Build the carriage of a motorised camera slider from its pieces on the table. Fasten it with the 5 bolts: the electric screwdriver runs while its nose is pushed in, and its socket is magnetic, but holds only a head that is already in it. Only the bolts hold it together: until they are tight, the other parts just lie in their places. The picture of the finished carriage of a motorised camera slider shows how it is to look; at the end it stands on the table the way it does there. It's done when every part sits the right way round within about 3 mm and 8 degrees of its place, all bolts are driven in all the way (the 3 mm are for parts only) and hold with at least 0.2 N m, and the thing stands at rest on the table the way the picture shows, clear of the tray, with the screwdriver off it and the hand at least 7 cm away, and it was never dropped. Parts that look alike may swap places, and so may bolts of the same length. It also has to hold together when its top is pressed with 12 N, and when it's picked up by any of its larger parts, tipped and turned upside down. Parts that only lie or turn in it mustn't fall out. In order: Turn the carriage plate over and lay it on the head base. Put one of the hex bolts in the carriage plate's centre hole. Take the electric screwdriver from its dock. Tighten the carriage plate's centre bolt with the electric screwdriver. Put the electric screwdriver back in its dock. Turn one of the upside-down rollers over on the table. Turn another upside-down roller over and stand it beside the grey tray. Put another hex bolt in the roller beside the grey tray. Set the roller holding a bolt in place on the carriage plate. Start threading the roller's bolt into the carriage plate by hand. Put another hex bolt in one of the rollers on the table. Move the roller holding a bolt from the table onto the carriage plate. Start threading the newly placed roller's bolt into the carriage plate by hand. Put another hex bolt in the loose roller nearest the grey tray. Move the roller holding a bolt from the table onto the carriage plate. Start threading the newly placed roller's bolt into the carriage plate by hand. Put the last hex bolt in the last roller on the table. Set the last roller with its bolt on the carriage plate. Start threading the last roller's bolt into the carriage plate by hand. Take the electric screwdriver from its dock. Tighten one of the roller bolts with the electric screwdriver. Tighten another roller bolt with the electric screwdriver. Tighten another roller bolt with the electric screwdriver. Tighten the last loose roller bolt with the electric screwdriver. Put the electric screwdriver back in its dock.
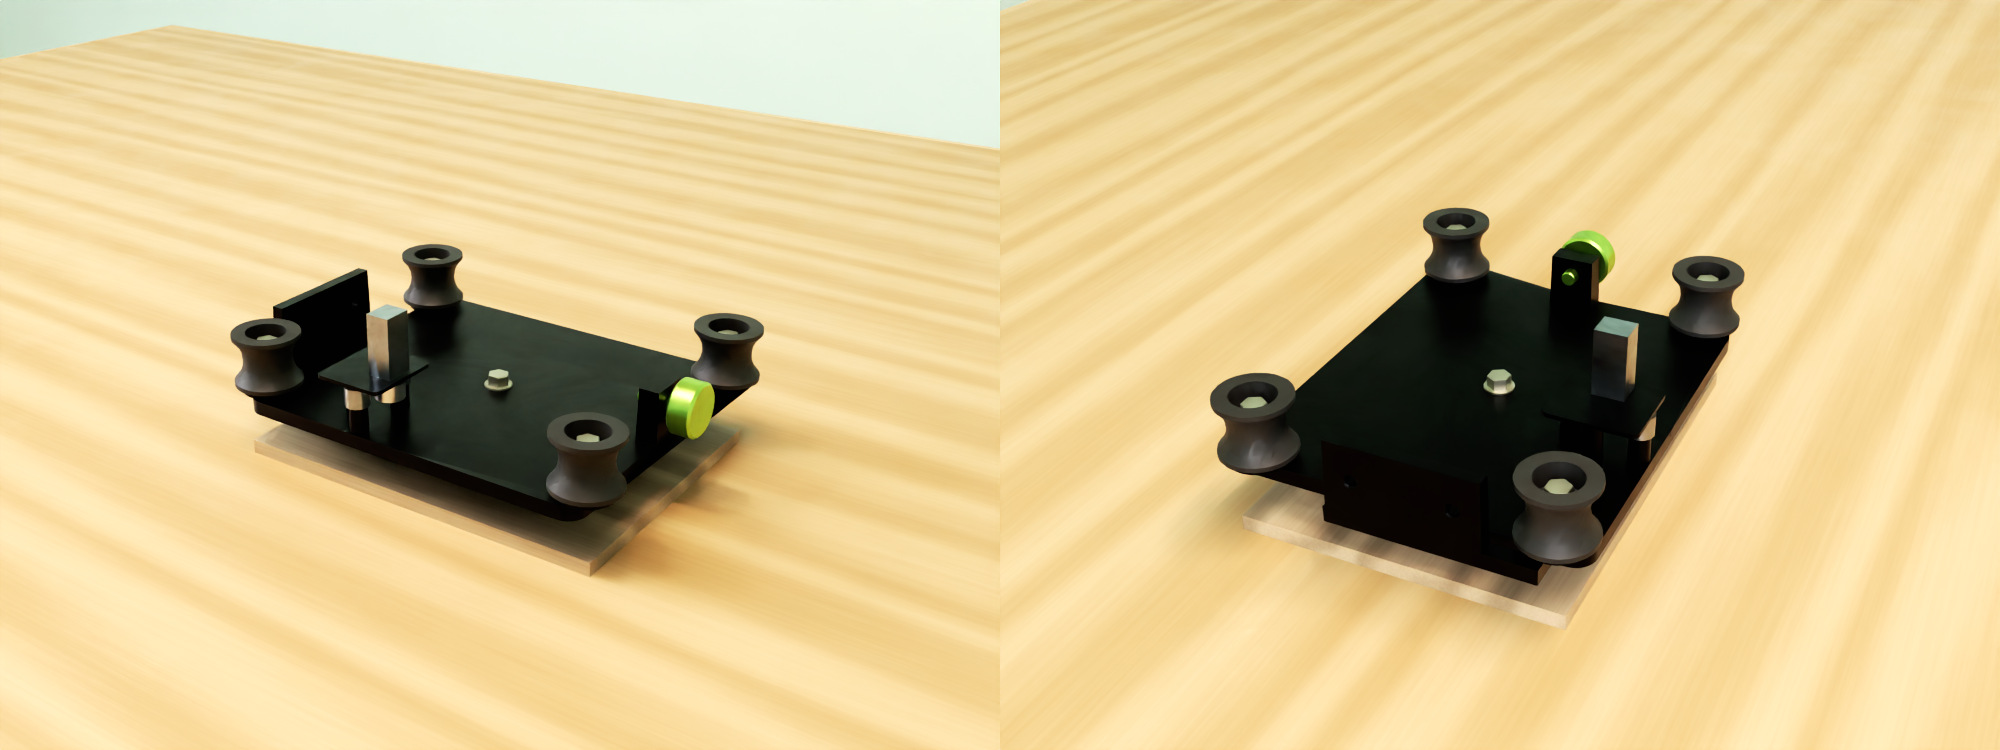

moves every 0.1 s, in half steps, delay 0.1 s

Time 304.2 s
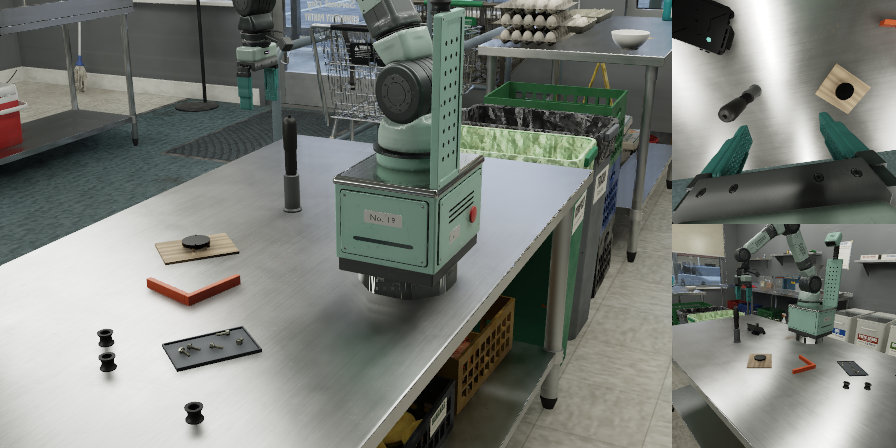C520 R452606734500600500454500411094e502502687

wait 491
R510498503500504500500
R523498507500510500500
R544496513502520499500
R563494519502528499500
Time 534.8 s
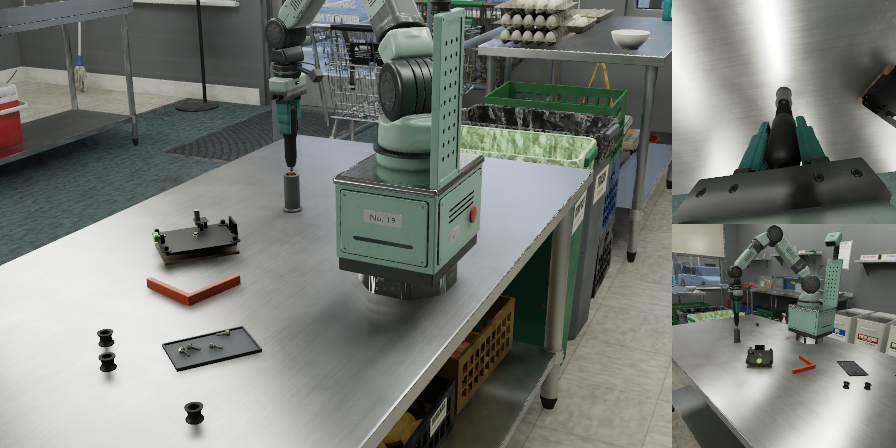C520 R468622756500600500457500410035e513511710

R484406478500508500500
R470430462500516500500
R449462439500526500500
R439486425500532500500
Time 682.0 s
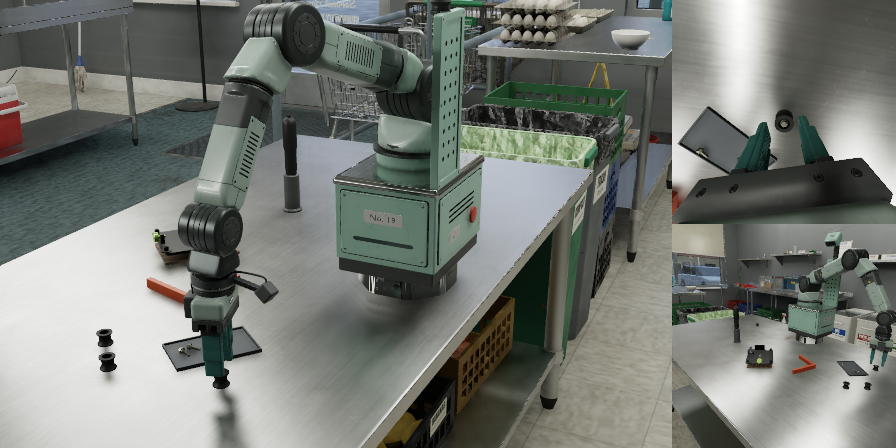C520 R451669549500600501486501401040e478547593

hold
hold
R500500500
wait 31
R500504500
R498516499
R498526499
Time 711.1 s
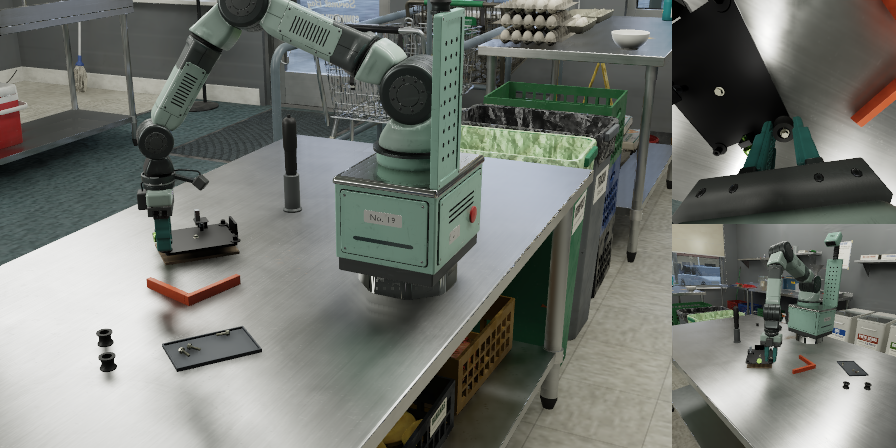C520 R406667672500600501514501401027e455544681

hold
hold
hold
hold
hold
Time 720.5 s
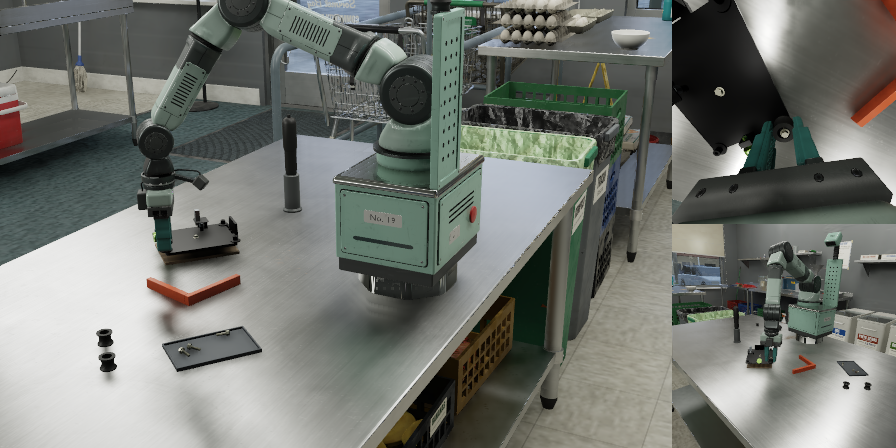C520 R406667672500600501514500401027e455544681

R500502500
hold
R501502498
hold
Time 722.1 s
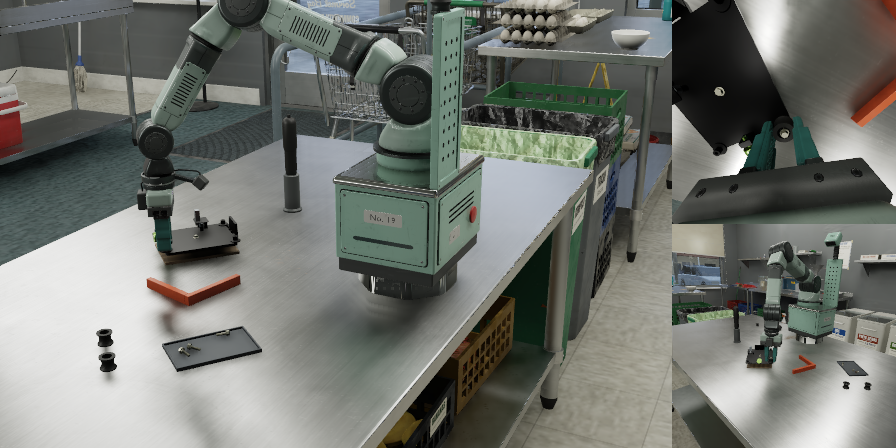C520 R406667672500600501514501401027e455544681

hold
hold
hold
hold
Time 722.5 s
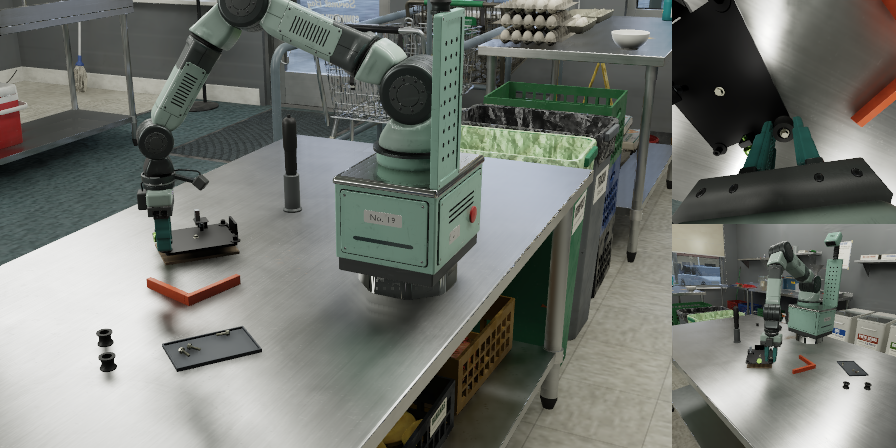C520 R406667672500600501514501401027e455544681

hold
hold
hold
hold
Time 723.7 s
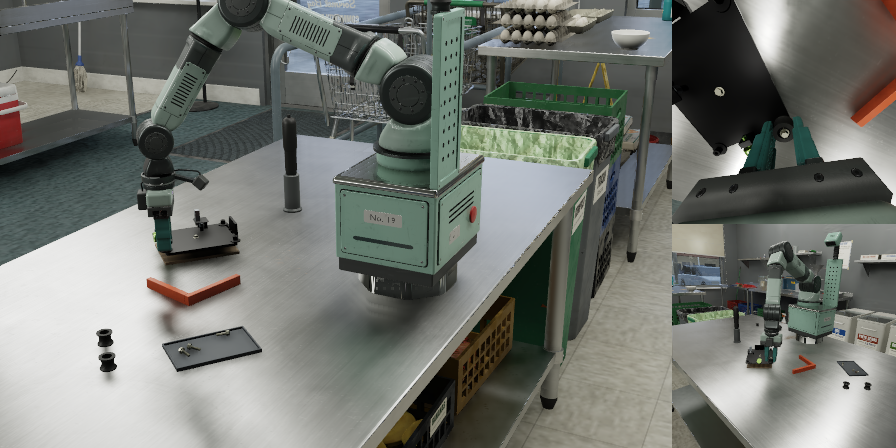C520 R406667672500600501514501401027e455544681

hold
hold
hold
hold
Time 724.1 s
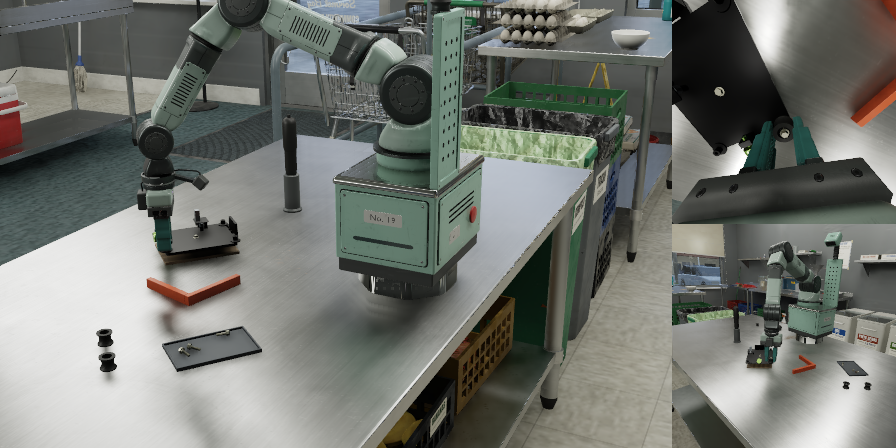C520 R406667672500600501514501401027e455544681

hold
hold
hold
hold
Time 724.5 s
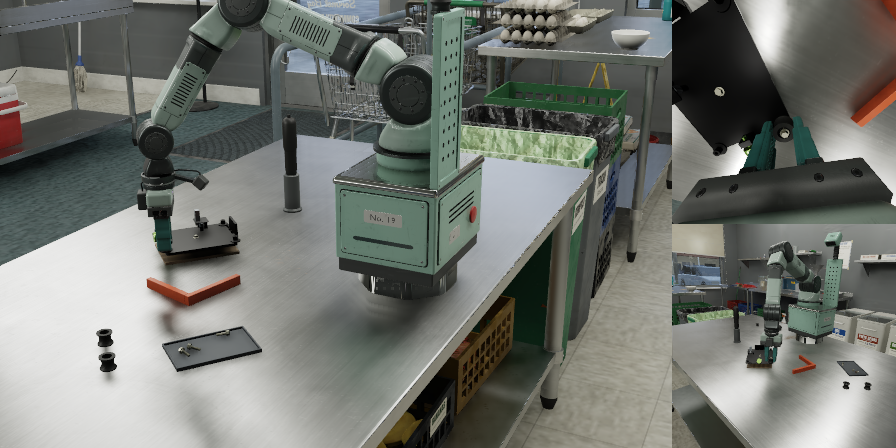C520 R406667672500600501514501401027e455544681

hold
hold
hold
hold
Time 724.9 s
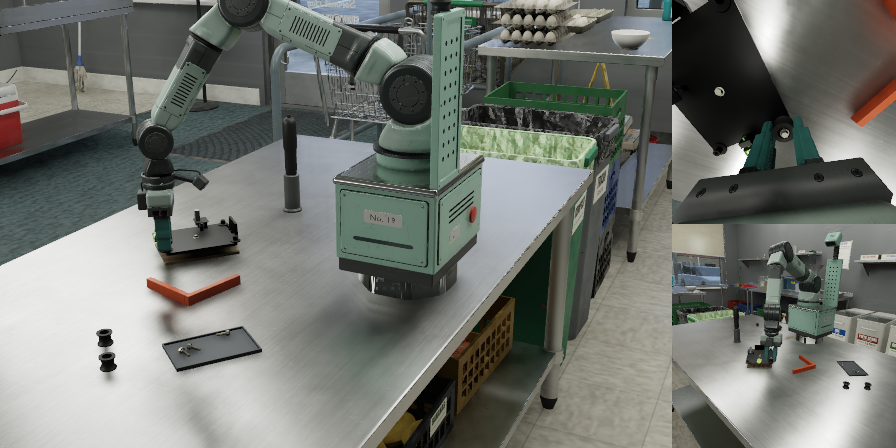C520 R406667672500600501514501401027e455544681

hold
hold
hold
hold
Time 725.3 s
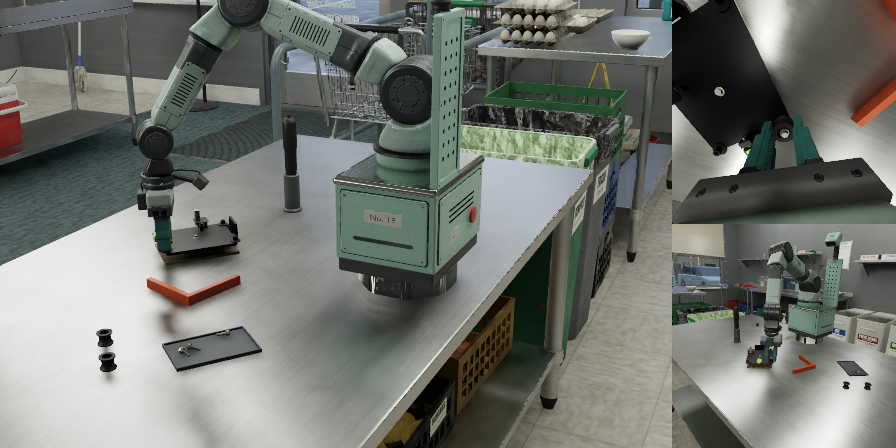C520 R406667672500600501514501401027e455544681

hold
hold
hold
hold
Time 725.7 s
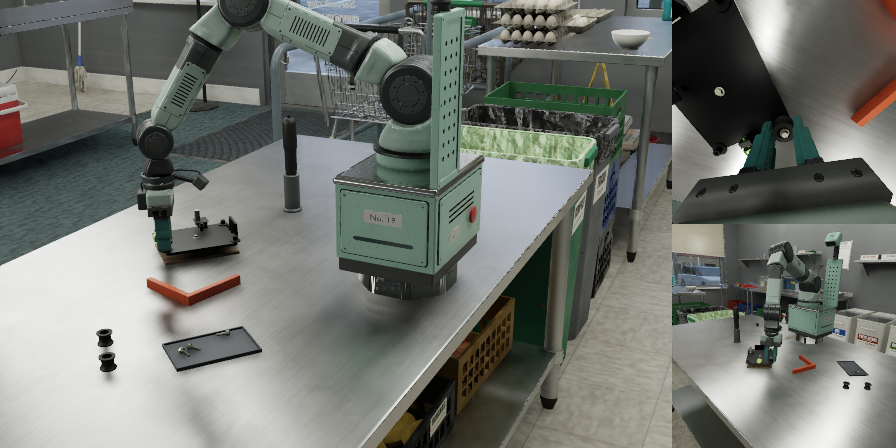C520 R406667672500600501514501401027e455544681

hold
hold
hold
hold
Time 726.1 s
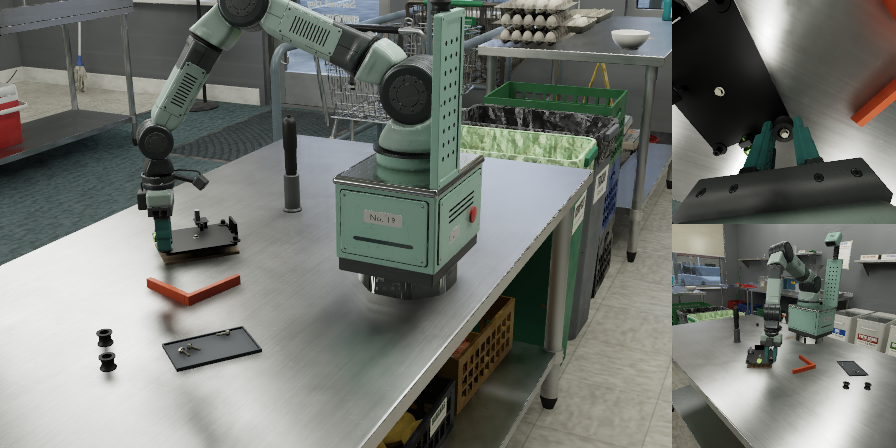C520 R406667672500600501514501401027e455544681

hold
hold
hold
hold
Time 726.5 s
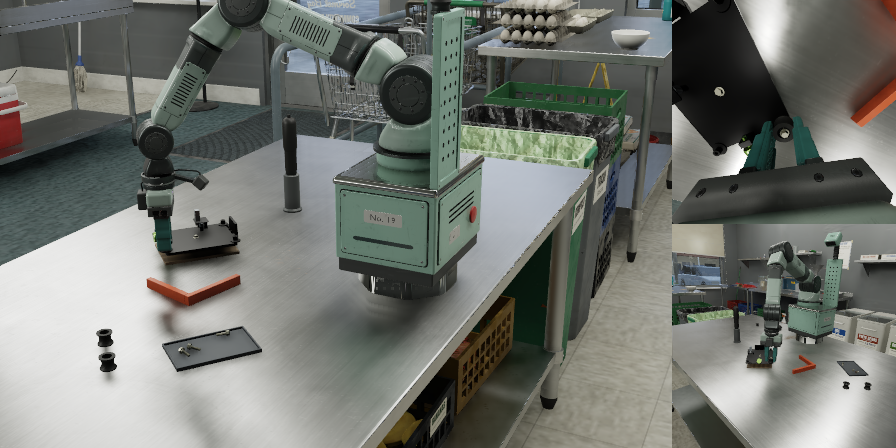C520 R406667672500600501514501401027e455544681

hold
hold
hold
hold
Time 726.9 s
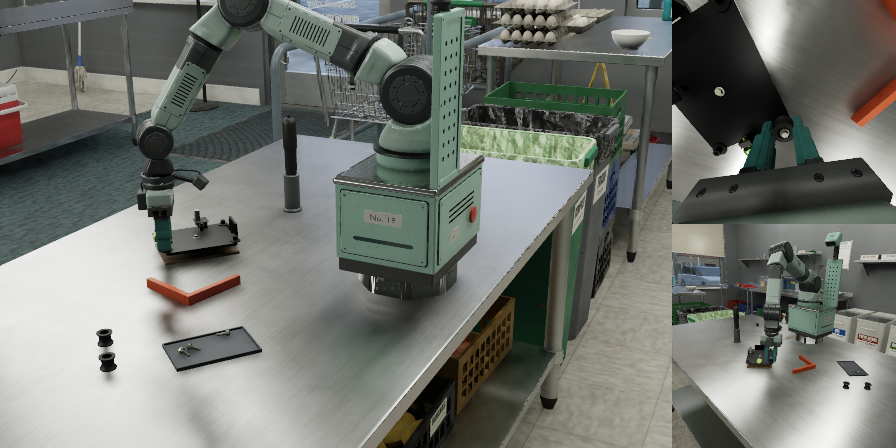C520 R406667672500600501514501401027e455544681

hold
hold
hold
hold
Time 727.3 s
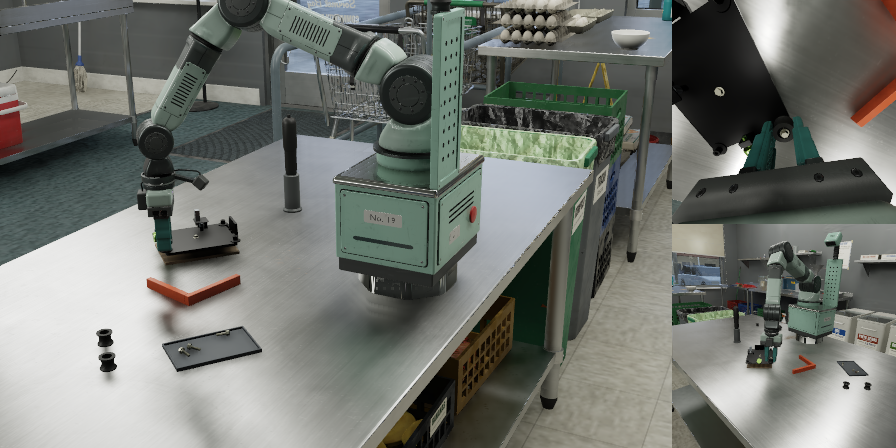C520 R406667672500600501514501401027e455544681

hold
hold
hold
hold
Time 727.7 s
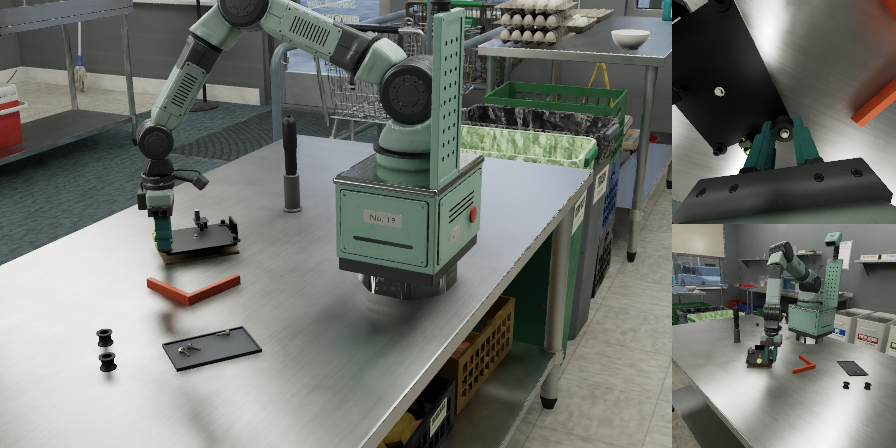C520 R406667672500600501514500401027e455544681

hold
hold
hold
hold
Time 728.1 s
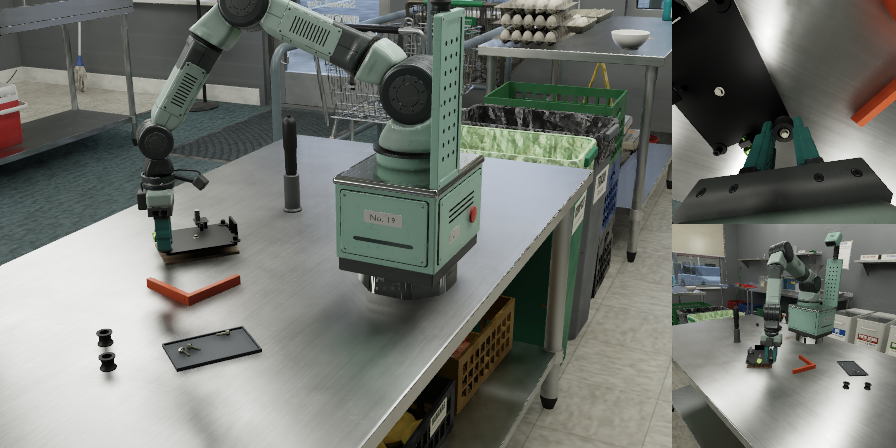C520 R406667672500600501514500401027e455544681

hold
hold
hold
hold
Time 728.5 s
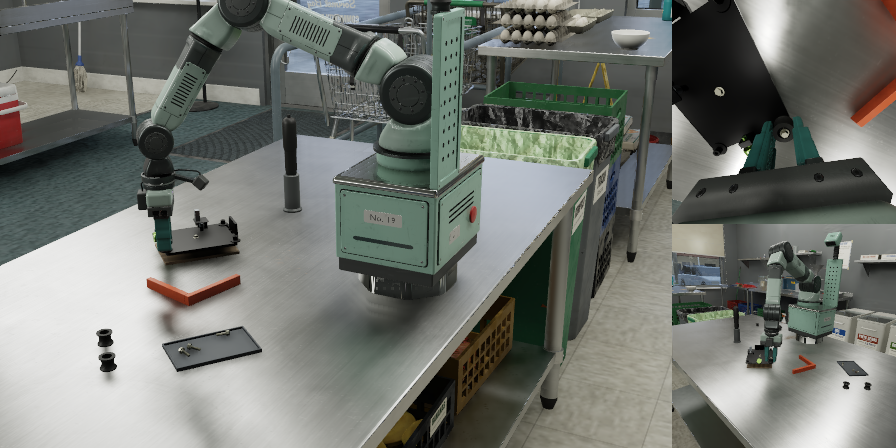C520 R406667672500600501514500401027e455544681

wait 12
R500502500500500500514
R500502500500500500509
hold
hold
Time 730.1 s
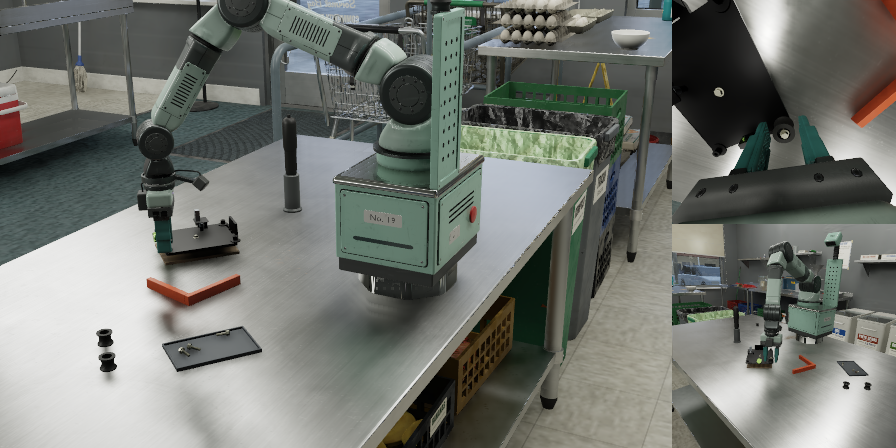C520 R406668672500600500514500401036e455544681

hold
R500490500
R500474500
R502468501
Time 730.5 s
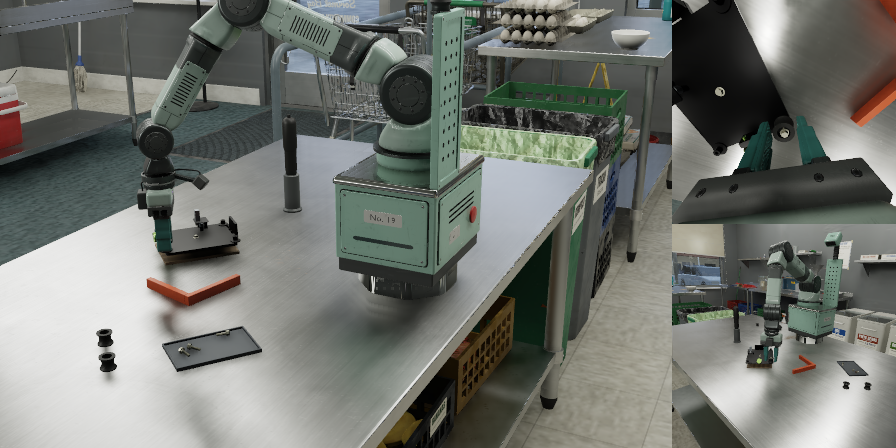C520 R406665672500600501514500401036e456543681

R501472502500500500495
R501484502500468500500
R499492502500426500500
R502498501500396500495
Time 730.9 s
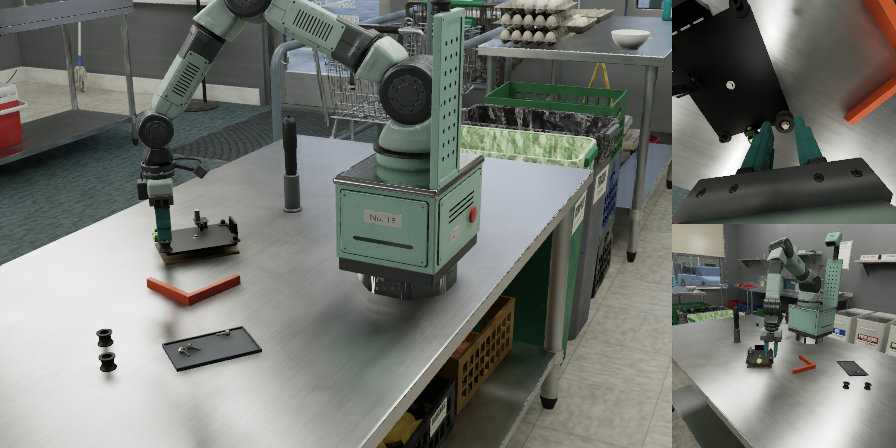C520 R406661673500600501536501407031e458540683

R500500500500388500500
R501502498500388500496
R498502499500386500500
R500500500500390500500
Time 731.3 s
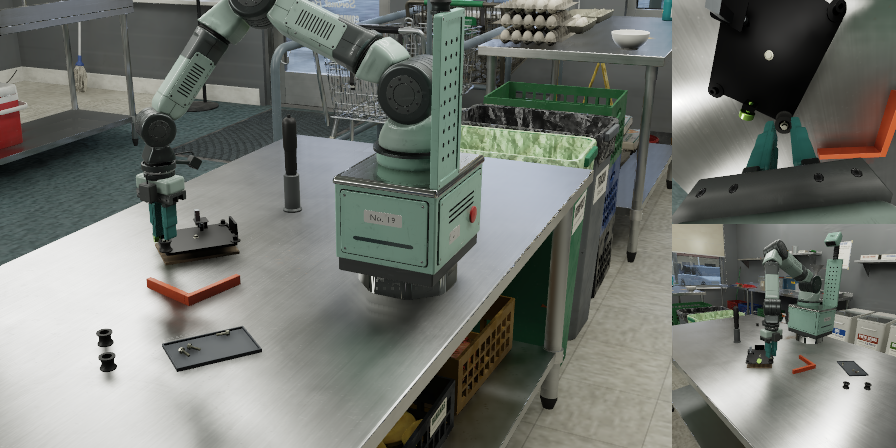C520 R406661673500600500592500461022e459544691

R500500500500388500500
R500500500500386500500
R500500500500388500500
R500500500500388500500
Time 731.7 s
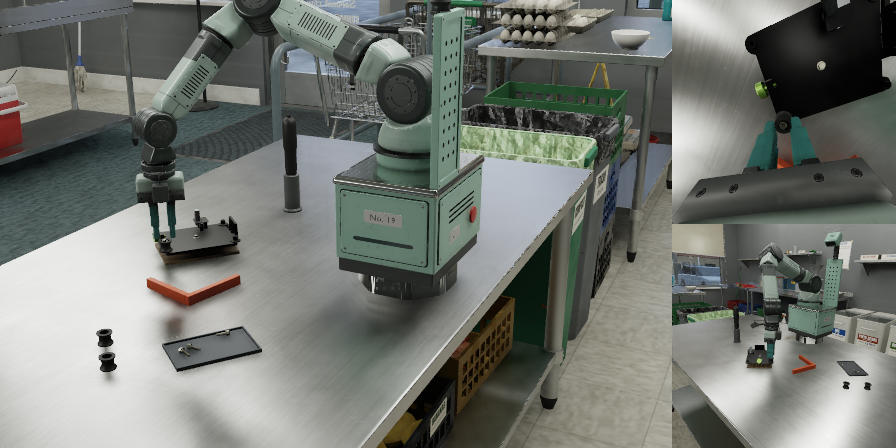C520 R406661673500600500592500539022e461548698

R500500500500388500500e507528533
R500500500500388500500
R500500500500390500500
R501504498500418500500
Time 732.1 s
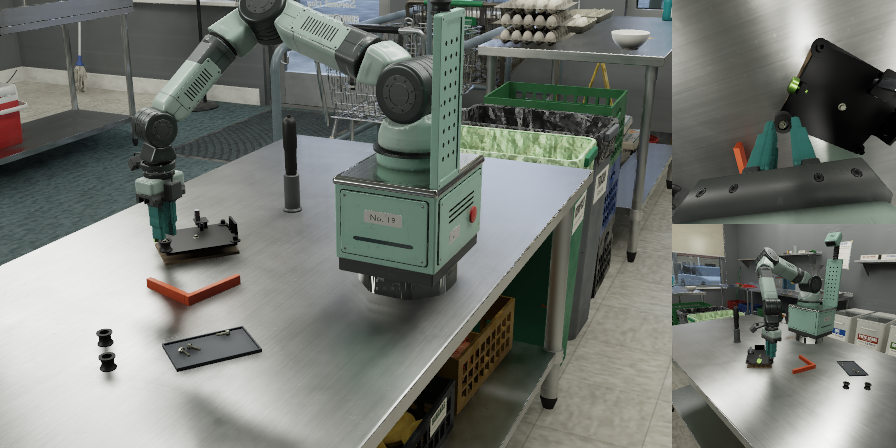C520 R406661673500600500537500593022e462553704

R500508500500462500500
R500508500
R500506500500500500500
R500506500
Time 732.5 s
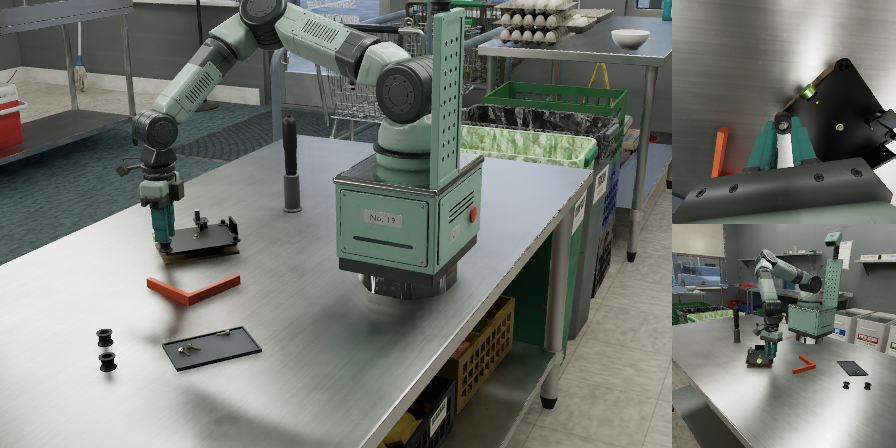C520 R406663673500600500521500598022e462554705

hold
R500502500
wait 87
R500500500500500500495
hold
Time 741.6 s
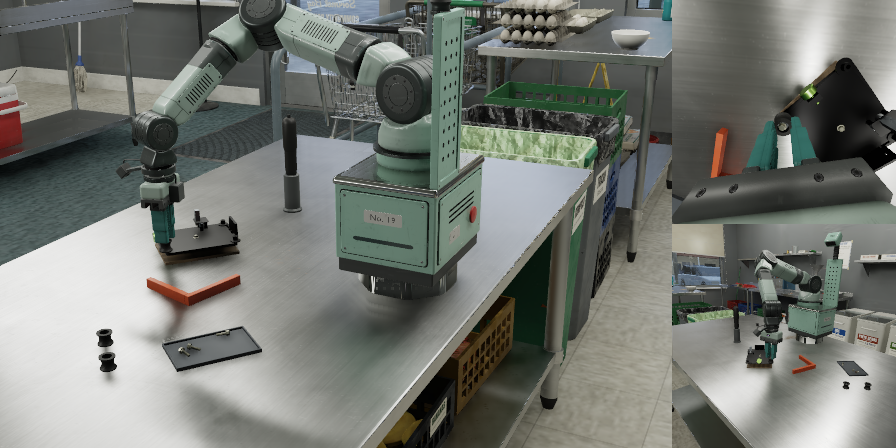C520 R406663673500600500521500598022e462555705

hold
R500500500500500500495
hold
R500500500500500500497
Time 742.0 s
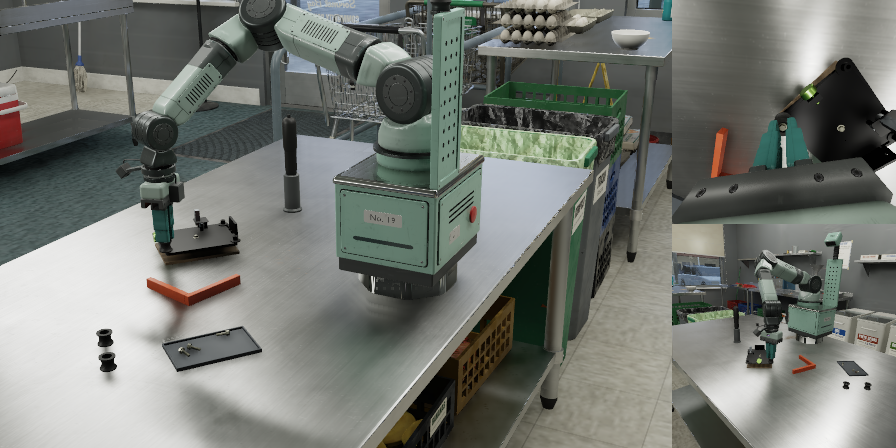C520 R406663673500600500521500598012e462555705

hold
R500500500500500500497
hold
hold
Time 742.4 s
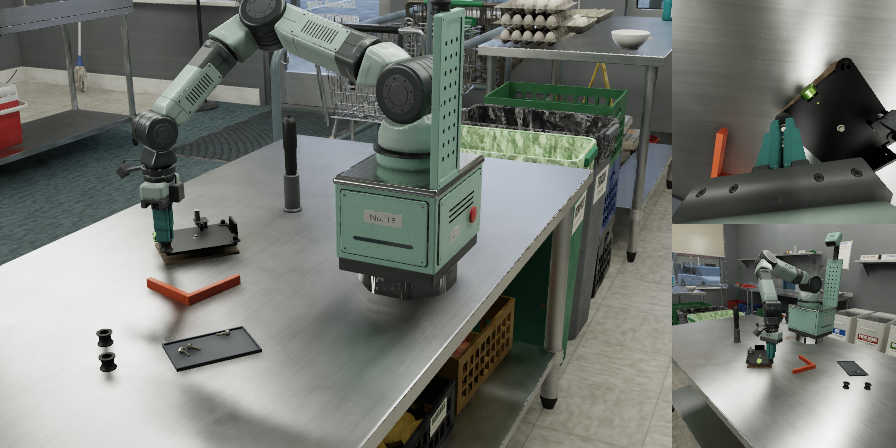C520 R406663673500600500521500598007e462555705

R500500500500502500500
R500502500500516500500
R501502498500534500500
R501502498500566500500
R500502500500594500500e495486482
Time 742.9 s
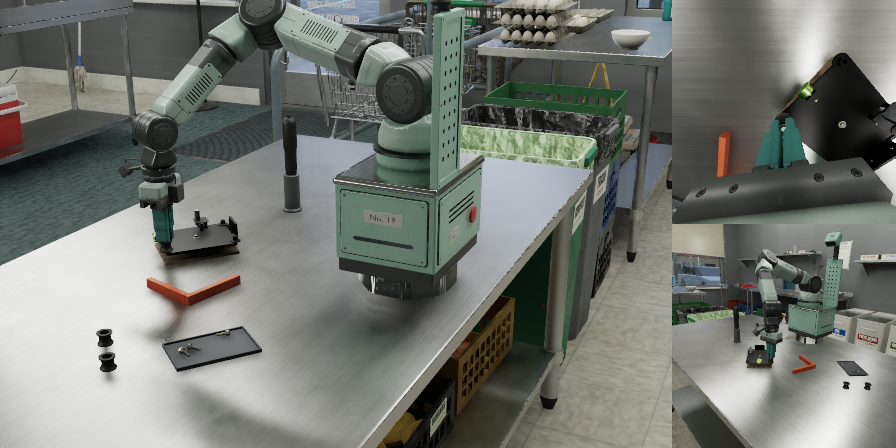C520 R406663672500600500537500593007e461553703

R502502501500610500500
R502502501500612500500
R502502501500612500500
R501502498500612500500
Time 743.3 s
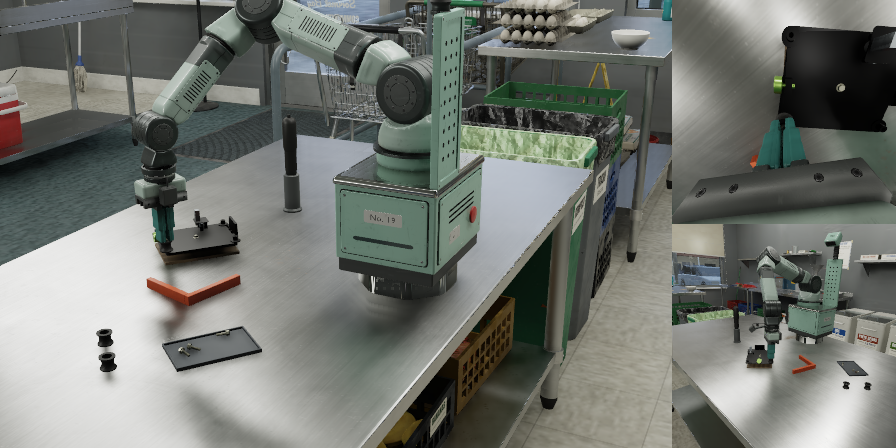C520 R406663673500600500591500542007e460549698

R501504498501614498500
R501504498500612500500
R500502500500612500500e492486470
R500502500500610500500
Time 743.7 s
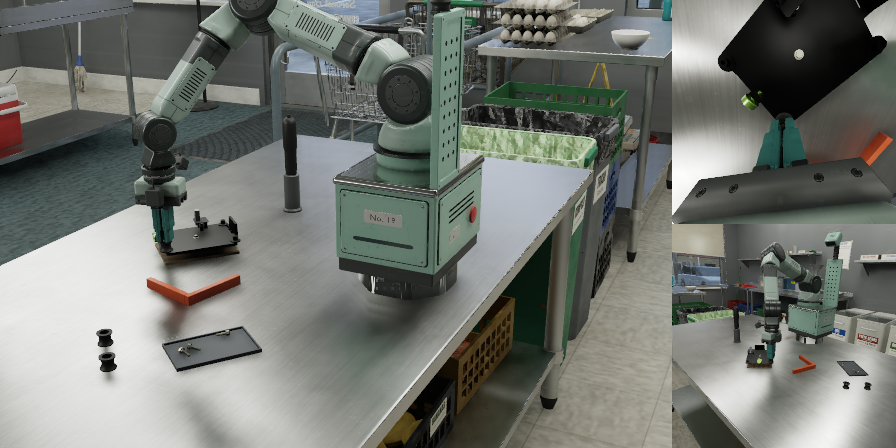C520 R406663673500600501594501465007e458545691

R500502500498612499500
R500502500500612500500
R500502500500612500500
R500502500500612500500
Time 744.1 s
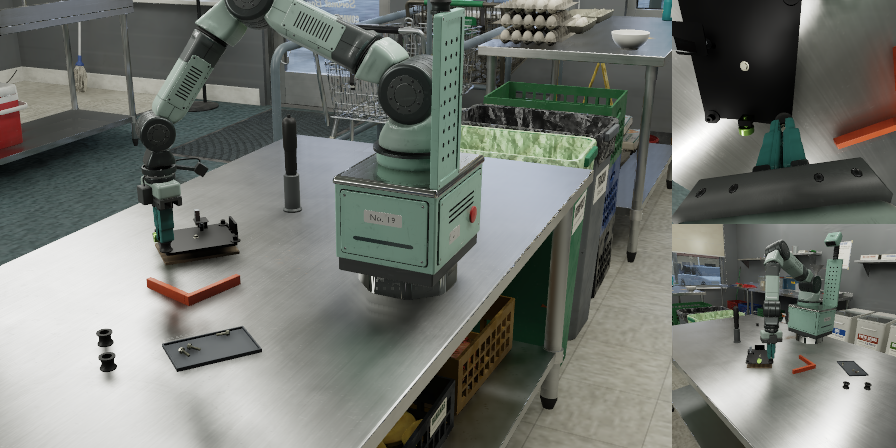C520 R406663672500600500541500409007e457542683

R500502500500614500500
R500502500500614500500
R500502500500612500500
R500502500500610500500
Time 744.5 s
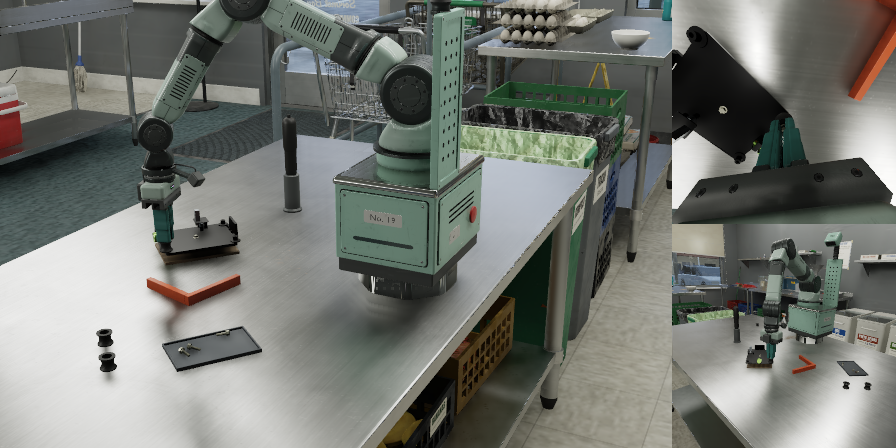C520 R406663672500600500462500407007e456540675

R500502500500612500500
R500502500501612498500
R500502500501612498500
R500502500500612500500e496502465
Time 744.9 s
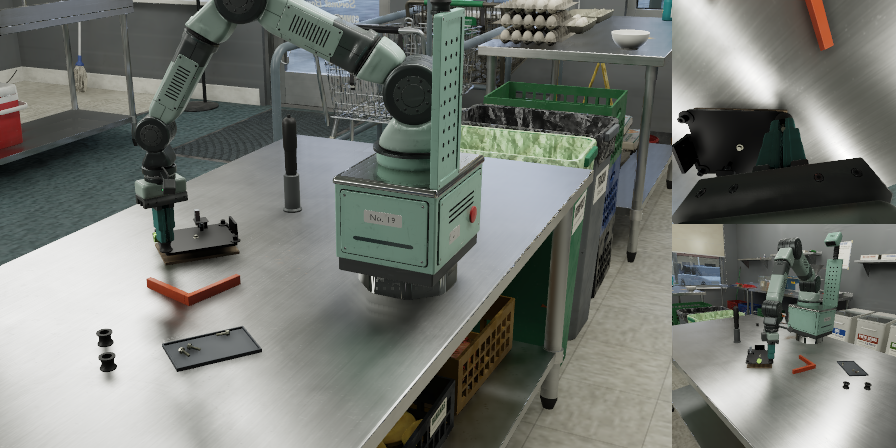C520 R406663672500600500408500461007e454539666

R500502500500612500500
R502502501500612500500
R502502501500612500500
R502502501500614500500
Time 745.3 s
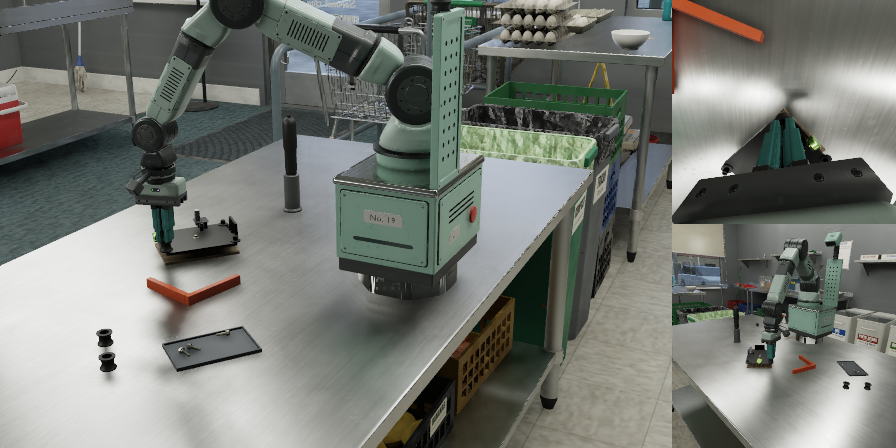C520 R406663672500600500408500538007e453540659

R501502502501614498500
R501502502501610498500
R502502501500612500500
R502502501500610500500
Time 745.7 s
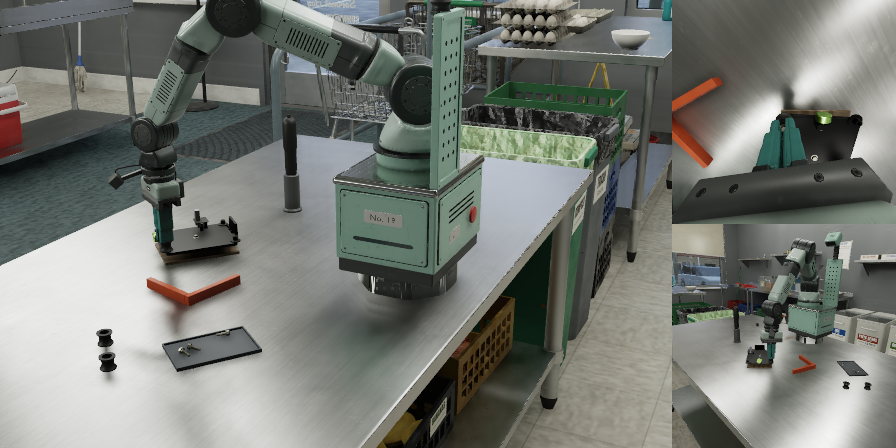C520 R406663672500600500463500593007e453542650

R502502501500612500500e498514466
R502502501501604498500
R502502501501568498500e499514468
R502502501500528500500
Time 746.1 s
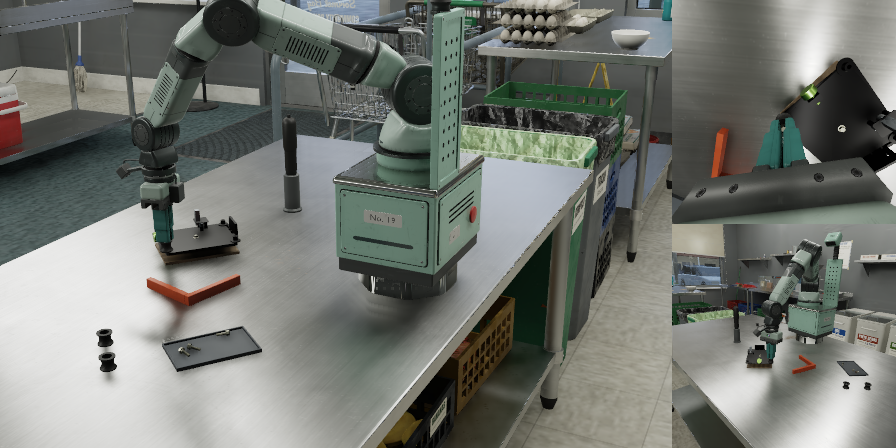C520 R406663673500600500536500593007e452544643

hold
hold
hold
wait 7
R502500501e499506489
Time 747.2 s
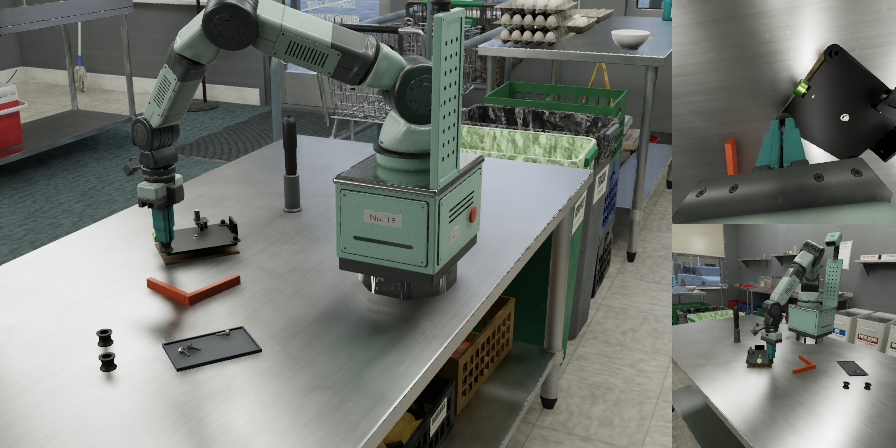C520 R406663673500600499541501591007e452545643

hold
R499500502502500499504
R499500502
hold
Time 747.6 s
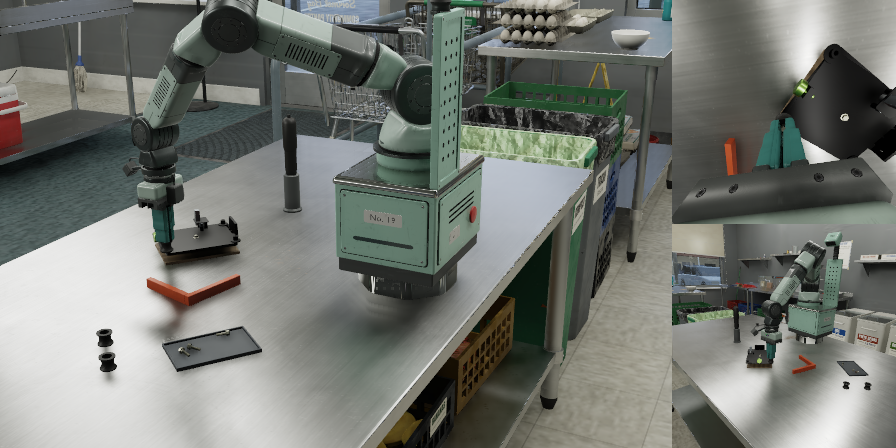C520 R406664673501600500541500591011e452546641

R500496500
R500492500500498500507
R500488500
R500486500
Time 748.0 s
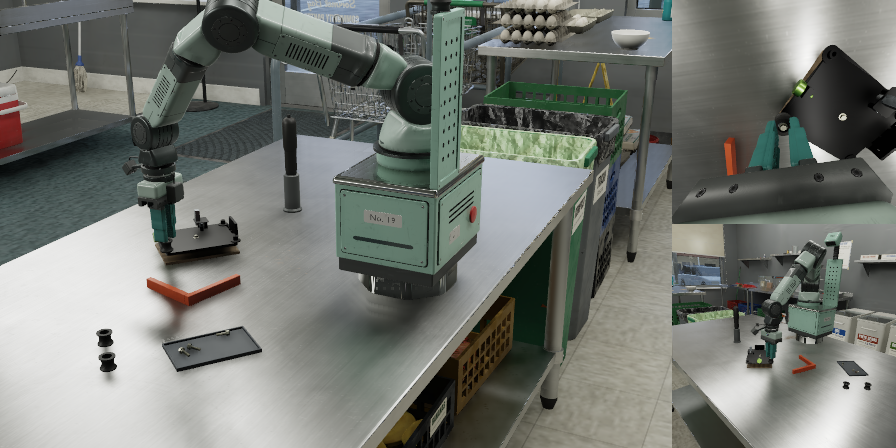C520 R406662673501600500540499591018e452545641

R498486499
R498488499
R501494498
hold
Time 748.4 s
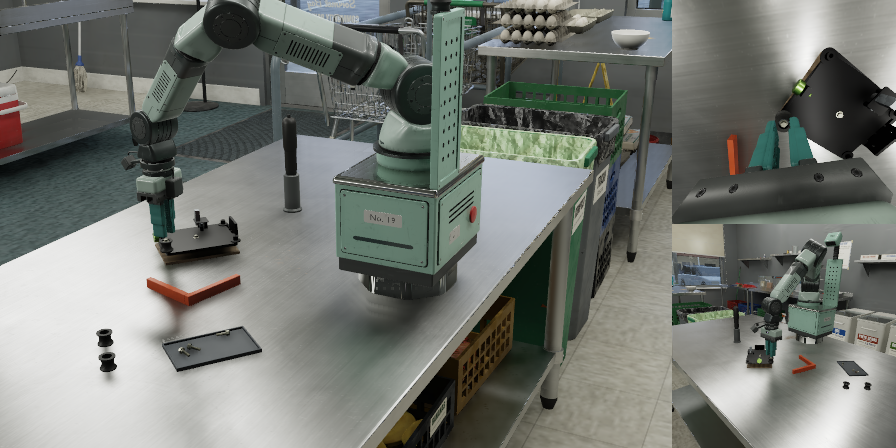C520 R406660673501600500540500591018e453543640

hold
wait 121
R500500500500494500500
R500500500500460500500
R499500502500420500500
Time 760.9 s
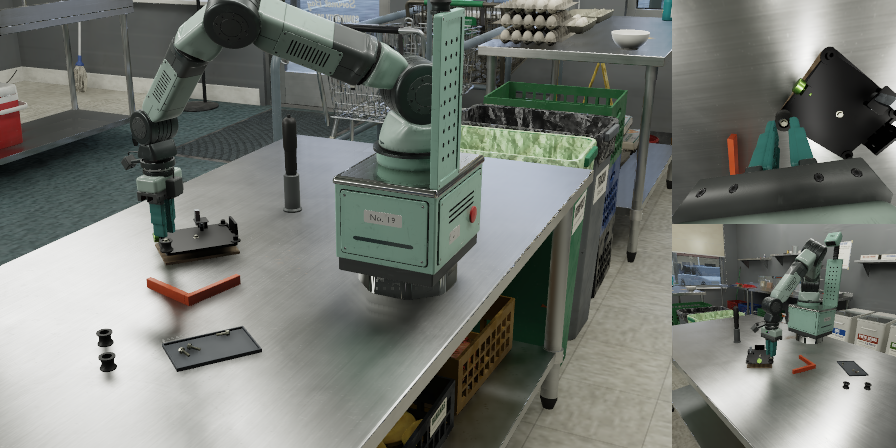C520 R406660673501600500537499593018e453543641

R499498502500398500500
R500498500500394500500
R501500498498394499500
R500500500498396499500
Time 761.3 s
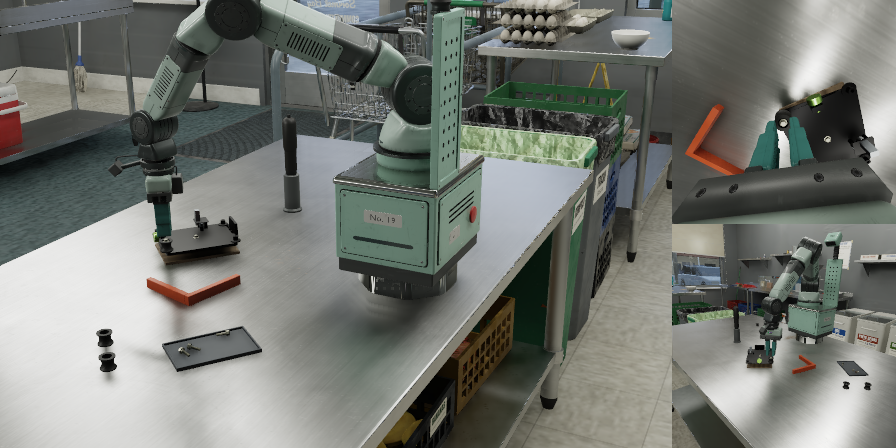C520 R406660673500600501468500595018e454540648

R500500500500392500500
R500500500500394500500
R501500498500394500500
R501500496500398500497
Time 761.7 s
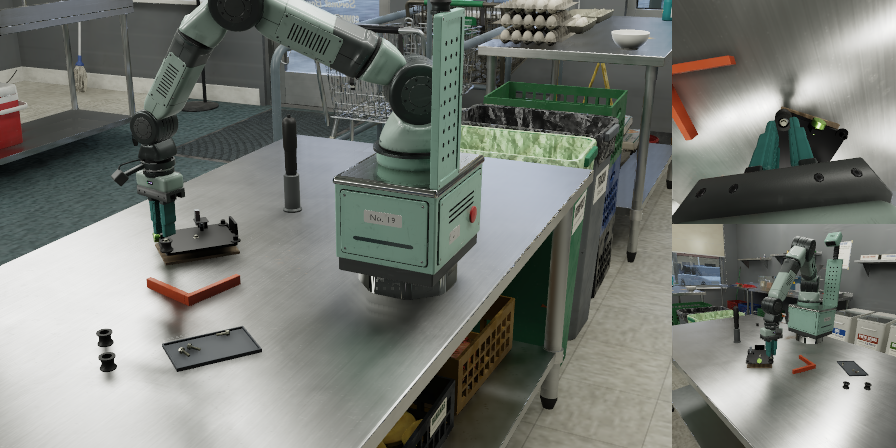C520 R406660673501600500412500547018e454538656

R507502475500426500507
R516504453500456500500
R523504430500468500500
R531506417500466500500
